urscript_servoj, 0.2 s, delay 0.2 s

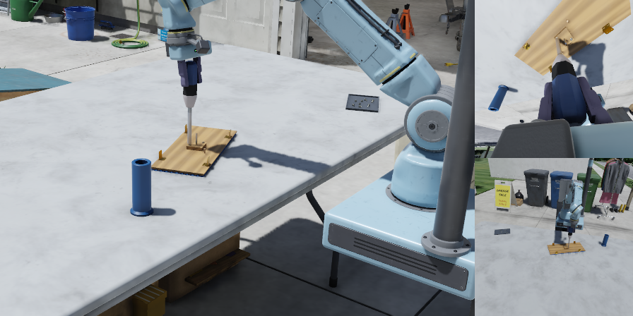R joints -14 46 -12 68 -16 92 -20, 647 92 187, -18 2 -98, -10 -100 0, 33. Torso joints 458. Base. Camera -467 1405 680, 55 -75 -37, -80 -60 4
servoj([-0.2515, 0.7946, -0.2148, 1.1920, -0.2873, 1.6105, -0.3521])
rq_move(138)
set_torso([0.458])
set_base([0.000, 0.000, 0.0000])

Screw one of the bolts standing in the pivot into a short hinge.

servoj([-0.2528, 0.7971, -0.2136, 1.2027, -0.2812, 1.5931, -0.3439])
rq_move(255)
